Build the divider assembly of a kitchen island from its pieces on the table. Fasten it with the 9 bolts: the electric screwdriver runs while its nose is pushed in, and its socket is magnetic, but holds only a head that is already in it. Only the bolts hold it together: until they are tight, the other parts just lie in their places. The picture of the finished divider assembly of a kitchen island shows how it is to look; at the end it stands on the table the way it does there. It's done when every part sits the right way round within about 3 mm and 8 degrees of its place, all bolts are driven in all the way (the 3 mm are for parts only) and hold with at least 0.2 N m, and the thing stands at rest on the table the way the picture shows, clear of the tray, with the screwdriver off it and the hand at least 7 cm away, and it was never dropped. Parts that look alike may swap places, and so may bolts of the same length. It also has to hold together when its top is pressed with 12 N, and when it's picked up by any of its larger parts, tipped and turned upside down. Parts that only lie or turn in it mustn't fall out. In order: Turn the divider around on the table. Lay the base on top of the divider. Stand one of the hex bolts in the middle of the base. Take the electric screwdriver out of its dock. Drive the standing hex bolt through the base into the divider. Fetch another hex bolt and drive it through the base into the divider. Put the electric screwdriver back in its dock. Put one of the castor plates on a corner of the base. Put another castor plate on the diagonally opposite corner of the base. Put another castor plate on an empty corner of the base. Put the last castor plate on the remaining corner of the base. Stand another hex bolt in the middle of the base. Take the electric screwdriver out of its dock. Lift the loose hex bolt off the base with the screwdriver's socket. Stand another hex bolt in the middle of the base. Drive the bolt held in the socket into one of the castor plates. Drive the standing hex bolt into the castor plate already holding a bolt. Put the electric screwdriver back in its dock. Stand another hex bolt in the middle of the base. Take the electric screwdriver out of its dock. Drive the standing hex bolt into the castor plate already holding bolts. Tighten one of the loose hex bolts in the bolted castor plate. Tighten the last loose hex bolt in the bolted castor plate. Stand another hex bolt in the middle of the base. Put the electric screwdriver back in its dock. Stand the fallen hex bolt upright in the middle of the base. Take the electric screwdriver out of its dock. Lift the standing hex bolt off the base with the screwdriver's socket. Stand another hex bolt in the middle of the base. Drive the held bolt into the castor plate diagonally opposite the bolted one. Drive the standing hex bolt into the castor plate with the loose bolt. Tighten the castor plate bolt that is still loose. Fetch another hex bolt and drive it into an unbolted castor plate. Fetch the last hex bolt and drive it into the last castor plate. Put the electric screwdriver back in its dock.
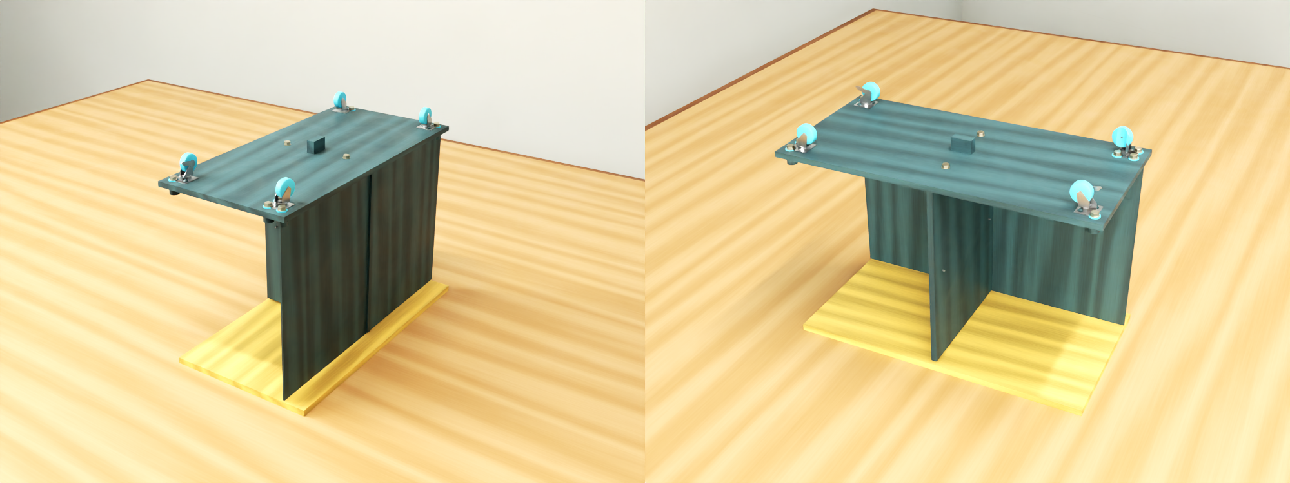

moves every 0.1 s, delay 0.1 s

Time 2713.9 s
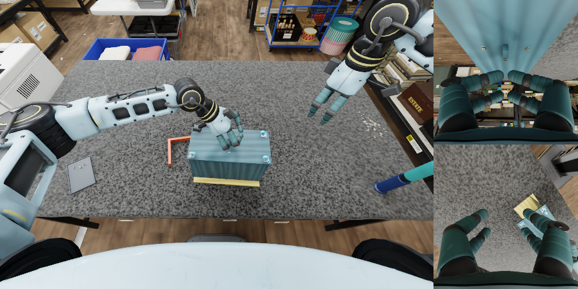C558 R572586333505600496429501429055t519464631i519536631m481536631r481464631e617546273 L518617330562578497506499600004t519510609i519490609m481490610r481510609e414566299 E500558

L509498497502500524500
L509499497502500525500t500501500i500499500r500501500
L509498497502500524500
L508498498502500523500
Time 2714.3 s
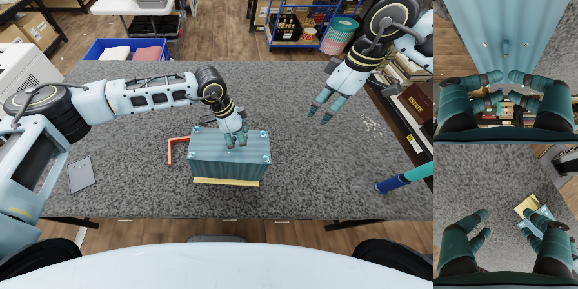C558 R571586333505600496429501429055t519464631i519536631m481536631r481464631e617546273 L520617330541591498507500600006t519511609i519489609m481489610r481511609e425559304 E500558

L506498498502500520500
L504499498502500516500
L502499498501500510500
hold
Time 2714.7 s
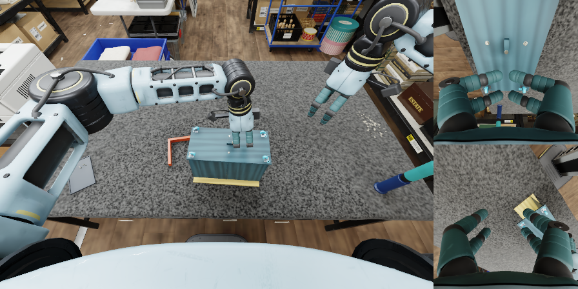C558 R571586333505600496429501429055t519464631i519536631m481536631r481464631e616546273 L521617329519598499507500600007t519512609i519488609m481489610r481512609e438554306 E500558

hold
hold
hold
hold
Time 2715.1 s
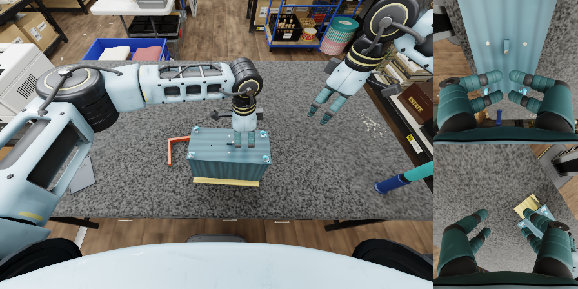C558 R571586333505600496429501429055t519464631i519536631m481536631r481464631e616546273 L521617329515599499507500600007t519512610i519488609m481489610r481512609e440553306 E500558

hold
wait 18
R507500496
R519501492
R536503487
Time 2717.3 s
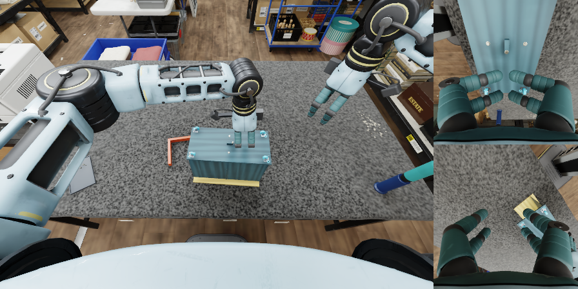C558 R572586333505600496429501429055t519464631i519536631m481536631r481464631e617546273 L521617329515599499507500600007t519512610i519488609m481489610r481512609e440553306 E500558

R550505483
R559506479
R563506477
R564507476
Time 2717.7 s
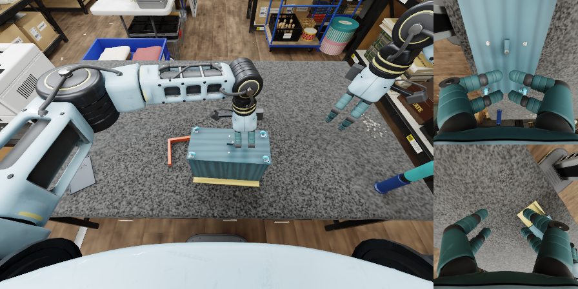C558 R586588329504600497429501429055t519464631i519536631m481536631r481464631e622547263 L521617329515599499507500600007t519512610i519488609m481489610r481512609e440553306 E500558

R564508477
R565509477
R567509477
R568509477
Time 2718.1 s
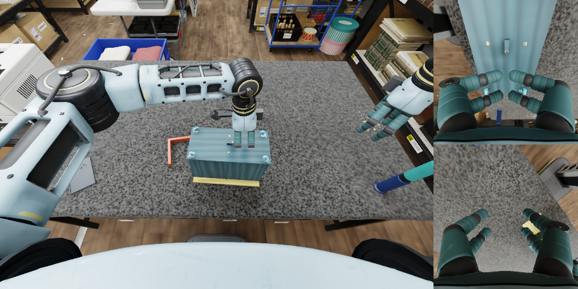C558 R606590322504600497429501429055t519464631i519536631m481536631r481464631e625547249 L521617329515599499507500600007t519512610i519488609m481489610r481512609e440553306 E500558

R568508478
R567508478
R566508478
R565508478
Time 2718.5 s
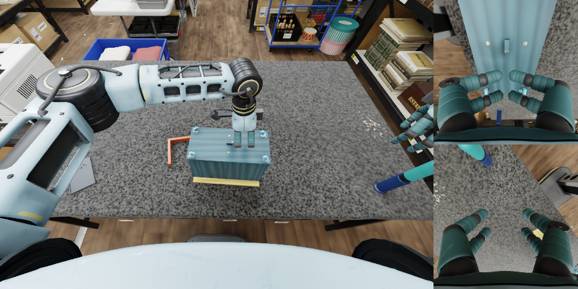C558 R628593316504600496430500429055t519464631i519536631m481536631r481464631e626547240 L521617329515599499507500600007t519512610i519488609m481489610r481512609e440553307 E500558

R564508479
R563508479
R561508479
R553507482
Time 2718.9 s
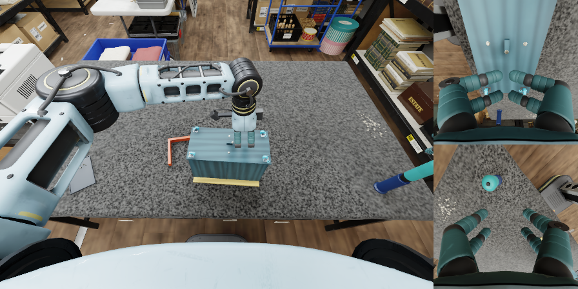C558 R649596309504600496429500429055t519464631i519536631m481536631r481464631e626547237 L521617330515599499507500600007t519512610i519488609m481489610r481512609e440553307 E500558

R543505485
R528503489
R515501494
hold
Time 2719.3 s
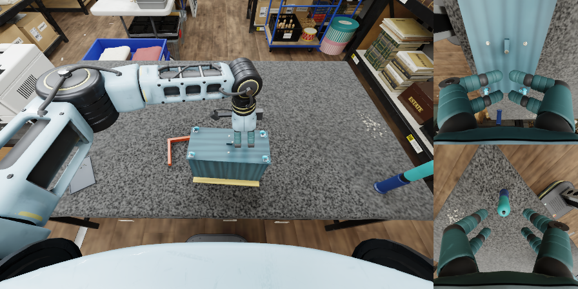C558 R664599304504600496429500429055t519464631i519536631m481536631r481464631e626547239 L521617330515599499507500600007t519512610i519488609m481489610r481512609e440553307 E500558

hold
hold
hold
hold
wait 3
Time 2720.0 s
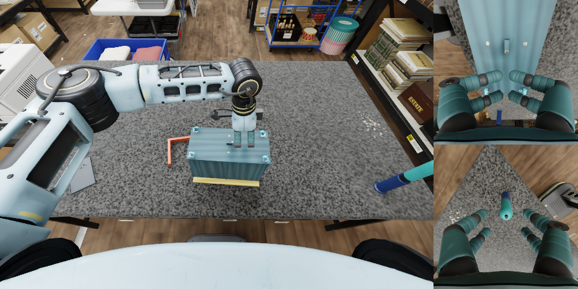C558 R666599304505600496429501429055t519464631i519536631m481536631r481464631e626547239 L521617330515599499507500600007t519512610i519488609m481489610r481512609e440553307 E500558

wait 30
R498502499
R495512502
R492522505500499499500
R490527507500499498500
R490525506
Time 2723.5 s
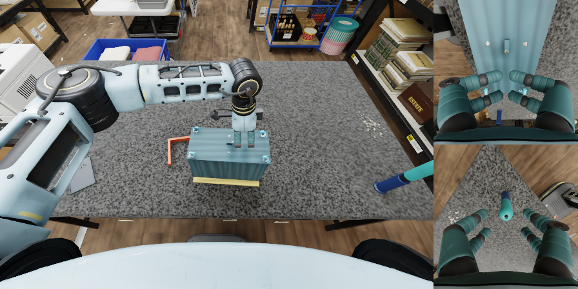C558 R665602305505600496430501429055t519464631i519536631m481536631r481464631e626547239 L521617330515599499507500600007t519512610i519488609m481489610r481512609e440553307 E500558

R493516504
hold
hold
hold
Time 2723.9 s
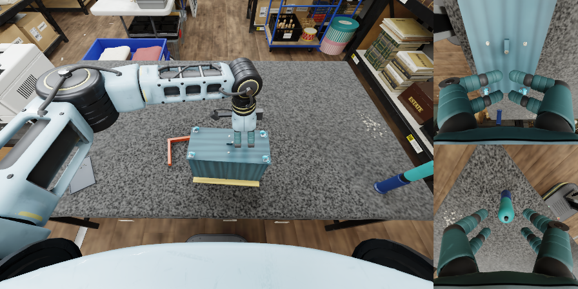C558 R663608306507600496430502429055t519464631i519536631m481536631r481464631e626548240 L521617329515599499507500600007t519512610i519488609m481489610r481512609e440553306 E500558

hold
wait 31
R499500499
R499510499
R500523499
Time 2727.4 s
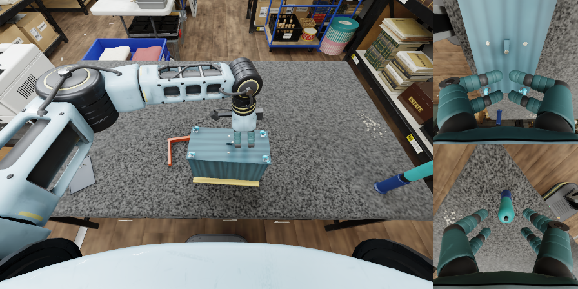C558 R663609307507600496430502429055t519464631i519536631m481536631r481464631e626548240 L521617330515599499507500600007t519512609i519488609m481489610r481512609e440553307 E500558

R500536499
R501543498i500499500m500499500r500501500
R499541498t500504500i500493500m500493500r500507500
R499534498t500510499i500485498m500485498r500515498
